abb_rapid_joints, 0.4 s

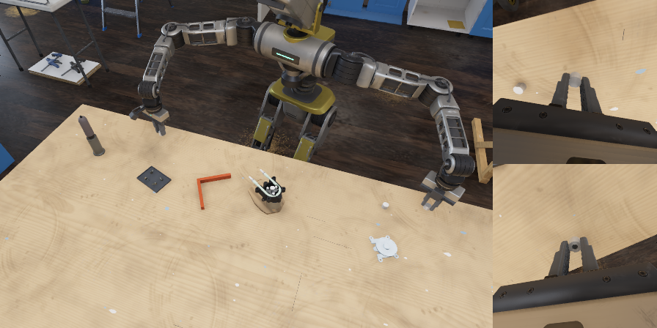R joints 85 57 -99 85 -91 78 -152, 485 -348 59, -1 0 -100, 0 -100 0, 19. L joints 104 113 -112 82 -94 81 -38, 192 660 59, 1 0 -100, 14 99 0, 19. Torso joints 354. Base. Camera 1054 530 1002, -52 -39 -76, -60 80 -1
T_ROB_R: MoveAbsJ [85.5,57.2,-98.5,84.6,-91.1,77.5,-152.1], vmax, fine, tool0;
T_ROB_R: g_MoveTo 19.1;
T_ROB_L: MoveAbsJ [104.5,113.4,-111.7,82.3,-94.4,80.8,-37.7], vmax, fine, tool0;
T_ROB_L: g_MoveTo 19.4;
Set_torso [353.8];
Set_base [0.0,0.0,0.0];

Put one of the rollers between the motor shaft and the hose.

T_ROB_R: g_MoveTo 10.9;
T_ROB_L: MoveAbsJ [105.7,106.9,-110.0,86.0,-94.1,84.7,-26.9], vmax, fine, tool0;
T_ROB_L: g_MoveTo 11.3;
